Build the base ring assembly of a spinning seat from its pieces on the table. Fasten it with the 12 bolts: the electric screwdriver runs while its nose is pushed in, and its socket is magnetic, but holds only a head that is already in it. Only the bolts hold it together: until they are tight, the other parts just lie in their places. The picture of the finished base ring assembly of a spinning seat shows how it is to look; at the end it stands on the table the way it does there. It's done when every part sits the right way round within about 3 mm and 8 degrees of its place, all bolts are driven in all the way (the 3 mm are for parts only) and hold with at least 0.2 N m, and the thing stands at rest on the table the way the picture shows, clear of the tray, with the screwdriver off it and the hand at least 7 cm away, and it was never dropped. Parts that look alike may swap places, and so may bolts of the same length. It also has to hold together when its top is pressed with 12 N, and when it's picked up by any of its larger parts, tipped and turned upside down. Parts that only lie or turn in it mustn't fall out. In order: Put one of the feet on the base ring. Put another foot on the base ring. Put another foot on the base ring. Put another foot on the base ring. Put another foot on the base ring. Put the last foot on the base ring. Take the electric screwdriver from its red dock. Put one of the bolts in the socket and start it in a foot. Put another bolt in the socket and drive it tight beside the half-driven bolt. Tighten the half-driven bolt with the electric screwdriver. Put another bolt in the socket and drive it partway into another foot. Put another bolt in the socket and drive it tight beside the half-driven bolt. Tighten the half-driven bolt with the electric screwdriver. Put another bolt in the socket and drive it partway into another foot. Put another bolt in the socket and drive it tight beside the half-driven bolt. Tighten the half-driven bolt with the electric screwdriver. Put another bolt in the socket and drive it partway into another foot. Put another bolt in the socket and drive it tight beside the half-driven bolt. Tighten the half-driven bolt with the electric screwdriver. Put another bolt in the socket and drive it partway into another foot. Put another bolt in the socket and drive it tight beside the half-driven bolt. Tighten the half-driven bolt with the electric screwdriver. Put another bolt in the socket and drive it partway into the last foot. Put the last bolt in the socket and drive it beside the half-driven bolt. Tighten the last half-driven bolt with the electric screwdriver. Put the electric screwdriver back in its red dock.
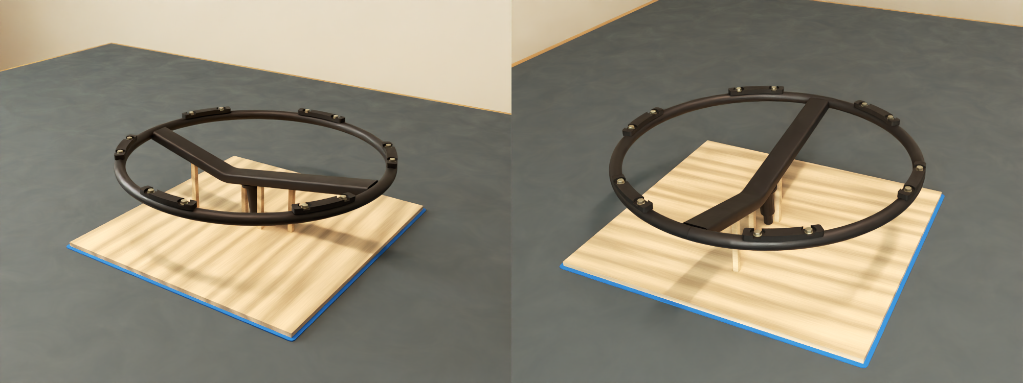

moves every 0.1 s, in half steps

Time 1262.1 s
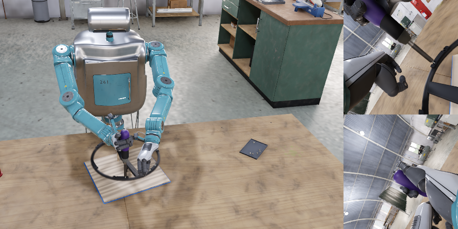C531 R477695527588460474471498404000t567595578i521530577m505528563e394707613 L484739523504591459525539589004t517466607i518439607m506457574e500694634

hold
hold
hold
hold
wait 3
R500498500499500502500
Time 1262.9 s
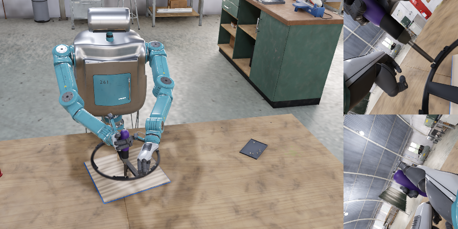C531 R477695527588460474471498404000t567595578i521530577m505528563e393707613 L484739523504591459525539589004t517466607i518439607m506457574e500694634

hold
hold
R501496498
R500492500
hold
hold
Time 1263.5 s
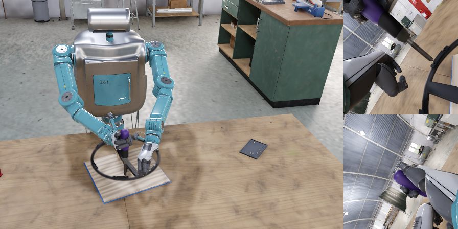C531 R476694527588460474471497404000t567595578i521530577m505528563e393707612 L484739523504591459525539589004t517466607i518439607m506457574e500694634

hold
hold
hold
hold
hold
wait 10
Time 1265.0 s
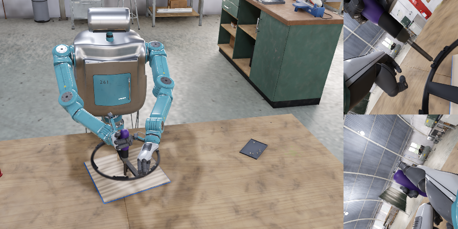C531 R476694527588460474471497404000t567595578i521530577m505528563e393707612 L484739523504591459525539589004t517466607i518439607m506457574e500694634

R503500499
R505500498
R504502500
R501502498
R498502499
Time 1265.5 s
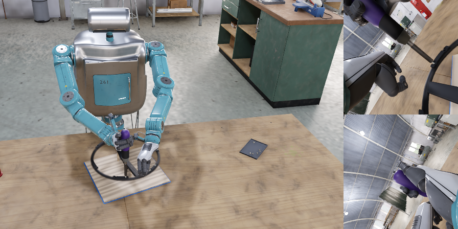C531 R477695527588460474471497404000t567595578i521530577m505528563e394706613 L484739523504591459525539589004t517466607i518439607m506457574e500694634

R500502500
hold
R501502498
R501502498
R500502500
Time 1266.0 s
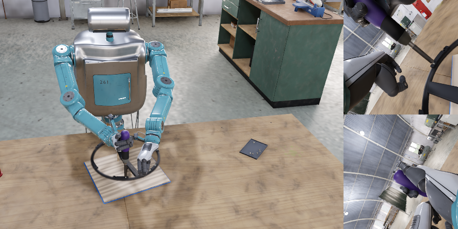C531 R477696527588460474471497404000t567595578i521530577m505528563e395706613 L484739523504591459525539589004t517466607i518439607m506457574e500694634

R502502501
R500502500
R502502501
R500502500
R500504500
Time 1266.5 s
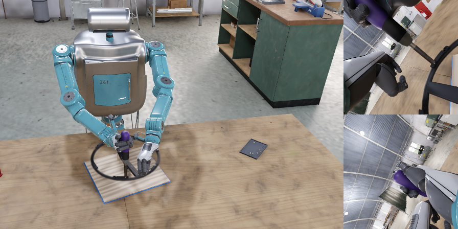C531 R477697527588460474471497404000t567595578i521530577m505528563e395707613 L484739523504591459525539589004t517466607i518439607m506457574e500694634

Re502492496
R500498500e500500500
hold
hold
R502498501
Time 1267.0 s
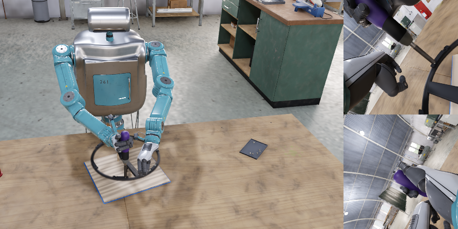C531 R477697527588460474471497404000t567595578i521530577m505528563e395707613 L484739523504591459525539589004t517466607i518439607m506457574e500694634

hold
hold
hold
hold
hold
hold
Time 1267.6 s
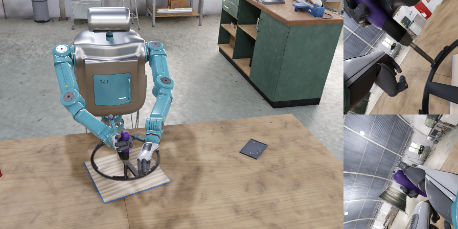C531 R477697527588460474471497404000t567595578i521530577m505528563e395707613 L484739523504591459525539589004t517466607i518439607m506457574e500694634

hold
hold
hold
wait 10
R500496500
hold
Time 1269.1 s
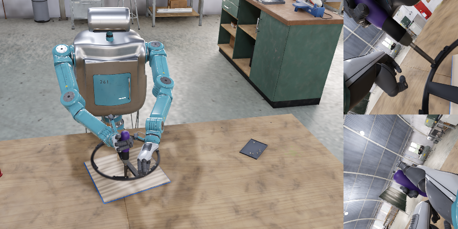C531 R477696528588460474471497404000t567595578i521530577m505528563e395707613 L484739523504591459525539589004t517466607i518439607m506457574e500694634

R499496497
R500500496
hold
R500502500
Re497494496
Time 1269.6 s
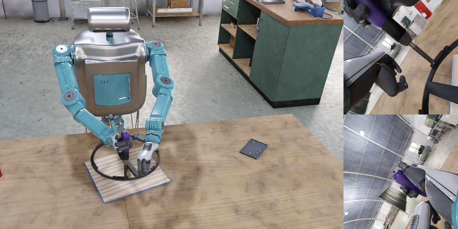C531 R477696527588460474471497404000t567595578i521530577m505528563e395706613 L484739523504591459525539589004t517466607i518439607m506457574e500694634

hold
hold
R501500498
hold
hold
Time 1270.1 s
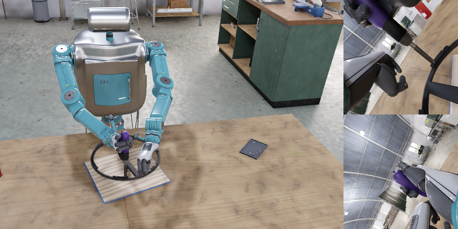C531 R477697527588460474471497404000t567595578i521530577m505528563e395705613 L484739523504591459525539589004t517466607i518439607m506457574e499694634

hold
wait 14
R503500499
R504500500
Re502492496
R502498501
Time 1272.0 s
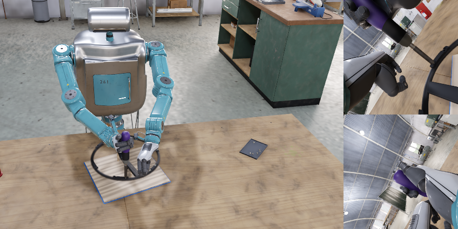C531 R477697527588461474471497404000t567595578i521530577m505528563e396705613 L484739523504591459525539589004t517466607i518439607m506457574e500694634

R503498499
hold
hold
R500498500
R497498501
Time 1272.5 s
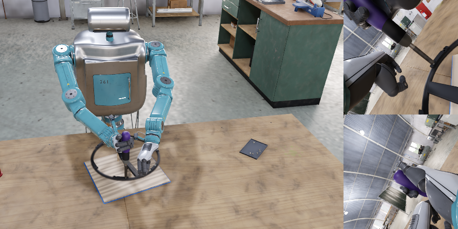C531 R478697527588461474471497404000t567595578i521530577m505528563e396704613 L484739523504591459525539589004t517466607i518439607m506457574e500694634

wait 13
R501500498502500501500
hold
hold
hold
hold
hold
hold
hold
hold
hold
R500500500501500498500
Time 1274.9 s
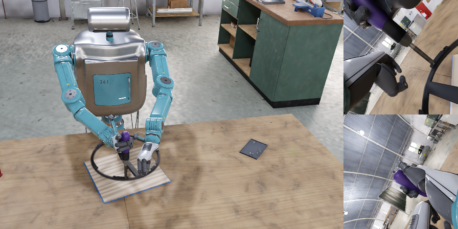C531 R477697527588461474471498404000t567595578i521530577m505528563e396704613 L484739523504591459525539589004t517466607i518439607m506457574e500694634

R498502499
R500504500
R500506500
R500508500499500497500
R500510500
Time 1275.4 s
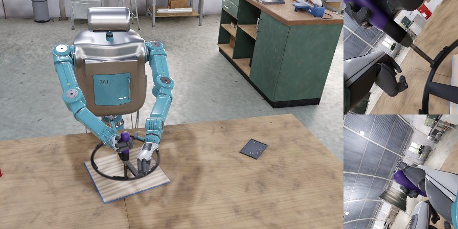C531 R477697527588460475471497404000t567595578i521530577m505528563e397704613 L484739523504591459525539589004t517466607i518439607m506457574e500694634

hold
R500508500
hold
R499508502
hold
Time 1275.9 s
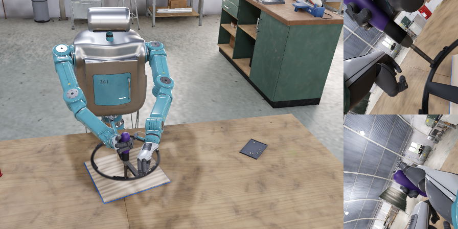C531 R477698527588460475471497404000t567595578i521530577m505528563e398704613 L484739523504591459525539589004t517466607i518439607m506457574e500694634

R499508502
hold
hold
hold
hold
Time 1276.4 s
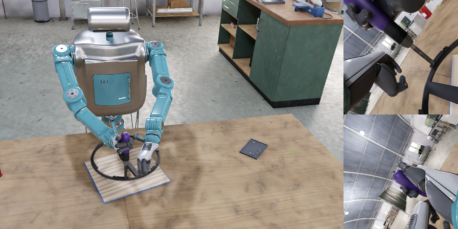C531 R477698527588460475471497404000t567595578i521530577m505528563e398704613 L483739523504591459525539589004t517466607i518439607m506457574e500694634

hold
hold
hold
hold
hold
